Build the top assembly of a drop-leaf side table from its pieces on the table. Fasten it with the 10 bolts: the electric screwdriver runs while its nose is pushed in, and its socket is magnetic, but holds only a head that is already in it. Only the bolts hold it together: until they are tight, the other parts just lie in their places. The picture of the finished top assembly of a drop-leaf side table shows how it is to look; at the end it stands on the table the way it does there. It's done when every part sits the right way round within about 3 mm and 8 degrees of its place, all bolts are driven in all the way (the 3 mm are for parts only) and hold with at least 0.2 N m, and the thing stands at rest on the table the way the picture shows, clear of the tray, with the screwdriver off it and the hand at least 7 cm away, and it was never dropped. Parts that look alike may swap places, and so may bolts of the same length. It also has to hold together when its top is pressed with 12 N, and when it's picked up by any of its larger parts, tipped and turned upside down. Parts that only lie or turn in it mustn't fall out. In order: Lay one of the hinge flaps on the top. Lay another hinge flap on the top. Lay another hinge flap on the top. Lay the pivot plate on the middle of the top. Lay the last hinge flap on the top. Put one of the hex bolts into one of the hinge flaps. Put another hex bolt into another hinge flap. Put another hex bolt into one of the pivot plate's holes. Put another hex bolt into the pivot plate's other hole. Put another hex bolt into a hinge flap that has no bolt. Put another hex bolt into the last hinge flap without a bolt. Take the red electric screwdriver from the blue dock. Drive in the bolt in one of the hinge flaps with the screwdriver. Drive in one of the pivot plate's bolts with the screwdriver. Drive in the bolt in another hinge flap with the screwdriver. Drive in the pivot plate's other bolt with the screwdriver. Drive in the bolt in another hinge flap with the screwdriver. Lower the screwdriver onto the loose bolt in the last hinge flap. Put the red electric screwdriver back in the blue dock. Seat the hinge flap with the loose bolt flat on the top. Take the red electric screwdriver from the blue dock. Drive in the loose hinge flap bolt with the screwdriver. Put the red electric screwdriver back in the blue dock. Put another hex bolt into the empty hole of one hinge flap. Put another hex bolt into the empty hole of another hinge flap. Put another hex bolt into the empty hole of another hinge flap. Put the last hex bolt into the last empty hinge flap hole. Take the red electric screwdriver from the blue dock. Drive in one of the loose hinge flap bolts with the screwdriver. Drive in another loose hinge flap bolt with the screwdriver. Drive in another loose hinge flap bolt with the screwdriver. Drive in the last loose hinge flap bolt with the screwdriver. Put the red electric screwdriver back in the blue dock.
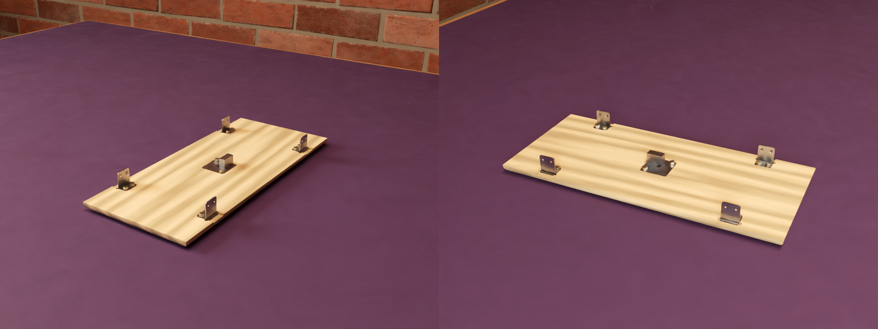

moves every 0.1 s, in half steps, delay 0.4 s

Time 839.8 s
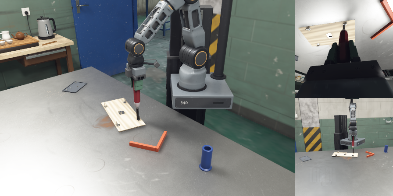C526 R485624531500600500547500412029e543523564

R467502511494500482500
R463504513494502479500
R460506516494500479500
R460508516494500479500
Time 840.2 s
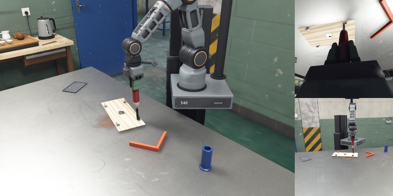C526 R483624532505600498547496412029e540523563

R462510515494500479500
R464512512495500481500
R469512508496500483500
R478510508495500488500
